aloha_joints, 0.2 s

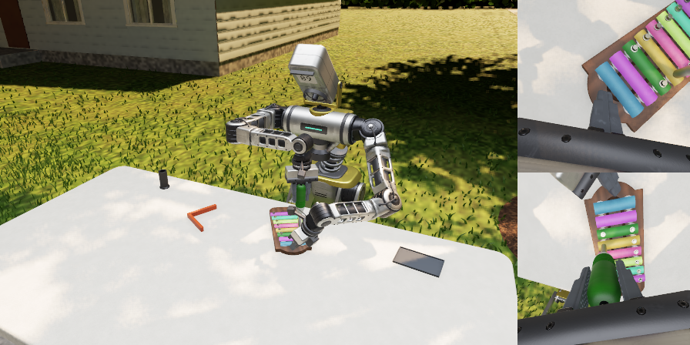R joints 94 2 -88 92 -86 92 51, 365 77 157, 0 0 -100, 64 -77 0, 36. L joints 47 29 -42 79 -101 91 110, 483 114 29, -12 -52 -85, -97 23 0, 0. Torso joints 338. Base. Camera 1456 612 835, -75 -50 -43, -54 84 -2
[0.817, 0.500, -0.737, 1.387, -1.760, 1.588, 1.926, 0.00, 1.636, 0.030, -1.530, 1.605, -1.507, 1.608, 0.884, 0.33, 0.338, 0.000, 0.000, 0.000]

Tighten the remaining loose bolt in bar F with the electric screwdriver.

[0.815, 0.498, -0.741, 1.380, -1.764, 1.586, 1.923, 0.00, 1.637, 0.028, -1.530, 1.598, -1.504, 1.611, 0.880, 0.24, 0.338, 0.000, 0.000, 0.000]
